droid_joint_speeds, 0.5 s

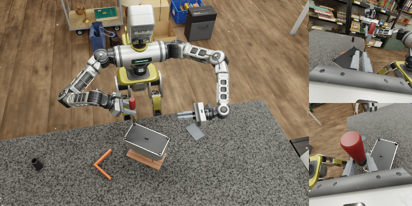R joints 65 47 -37 107 -68 82 -31, 420 -105 341, 2 80 -60, 100 -2 0, 32. L joints 115 36 -137 67 -155 -80 73, 515 117 351, -17 -97 -17, -98 18 0, 9. Torso joints 380. Base. Camera 1125 -171 1316, -59 15 -79, 21 98 3

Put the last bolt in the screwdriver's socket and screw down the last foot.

[-0.03, 0.01, 0.00, 0.01, -0.01, -0.01, -0.01, 1.00, 0.00, 0.00, 0.00, 0.00, 0.00, 0.00, 0.00, 0.91, 0.000, 0.000, 0.000, 0.000]
